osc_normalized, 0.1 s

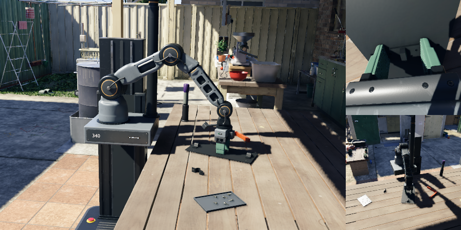R 101 521 21, 0 2 -100, -92 39 1, 54. Base. Camera 1658 389 571, -97 -6 -25, -7 100 3

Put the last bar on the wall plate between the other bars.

[0.000, 0.000, 0.000, 0.000, 0.000, 0.000, -0.46, 0.000, 0.000, 0.000]
